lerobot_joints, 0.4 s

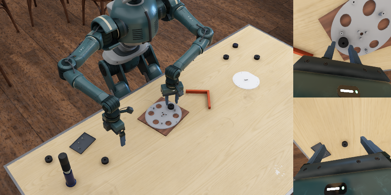R joints 94 69 -98 78 -88 86 -81, 480 -481 141, 0 0 -100, 100 0 0, 110. L joints 80 1 -97 80 -99 82 54, 424 -76 52, 1 0 -100, -45 -90 0, 42. Torso joints 346. Base. Camera 1399 -1004 1432, -56 43 -71, 63 77 -2
{"right_j1.pos": 93.9, "right_j2.pos": 68.7, "right_j3.pos": -97.6, "right_j4.pos": 78.4, "right_j5.pos": -87.8, "right_j6.pos": 86.4, "right_j7.pos": -80.5, "right_grip.pos": 100, "left_j1.pos": 80.1, "left_j2.pos": 0.8, "left_j3.pos": -96.5, "left_j4.pos": 80.3, "left_j5.pos": -99.0, "left_j6.pos": 81.7, "left_j7.pos": 54.4, "left_grip.pos": 38, "t1.pos": 346.0, "forward.pos": 0.0, "left.pos": 0.0, "turn_left.pos": 0.0}

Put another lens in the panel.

{"right_j1.pos": 93.9, "right_j2.pos": 68.7, "right_j3.pos": -97.6, "right_j4.pos": 78.5, "right_j5.pos": -87.8, "right_j6.pos": 86.3, "right_j7.pos": -80.5, "right_grip.pos": 100, "left_j1.pos": 83.0, "left_j2.pos": 13.5, "left_j3.pos": -97.0, "left_j4.pos": 95.3, "left_j5.pos": -97.7, "left_j6.pos": 82.3, "left_j7.pos": 56.1, "left_grip.pos": 58, "t1.pos": 346.3, "forward.pos": -0.1, "left.pos": -0.2, "turn_left.pos": 0.0}
